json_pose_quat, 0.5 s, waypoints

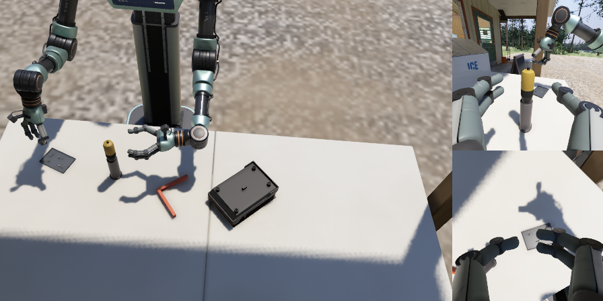R 598 -325 931, 33 -5 -94, -63 -76 -18, 24, tips 0 -21 130, 12 20 130, -12 20 130. L 598 12 964, 18 -98 0, -98 -18 0, 79, tips 0 49 145, 12 -47 146, -12 -47 146. Base. Camera 1479 285 2164, -59 4 -81, -3 100 7
{"right": {"position": [0.598, -0.325, 0.931], "rotation": [0.036, -0.923, 0.347, -0.165], "gripper": 0.024, "thumb": [0.000, -0.021, 0.130], "index": [0.012, 0.020, 0.130], "middle": [-0.012, 0.020, 0.130]}, "left": {"position": [0.598, 0.012, 0.964], "rotation": [0.453, 0.543, -0.453, 0.543], "gripper": 0.079, "thumb": [0.000, 0.049, 0.145], "index": [0.012, -0.047, 0.146], "middle": [-0.012, -0.047, 0.146]}, "base": [0.000, 0.000, 0.000]}

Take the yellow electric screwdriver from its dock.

{"right": {"position": [0.598, -0.326, 0.896], "index": [0.012, 0.021, 0.130]}, "left": {"position": [0.600, 0.013, 0.930], "rotation": [0.457, 0.539, -0.456, 0.541], "gripper": 0.080, "thumb": [0.000, 0.048, 0.145], "index": [0.012, -0.048, 0.146], "middle": [-0.012, -0.048, 0.146]}}
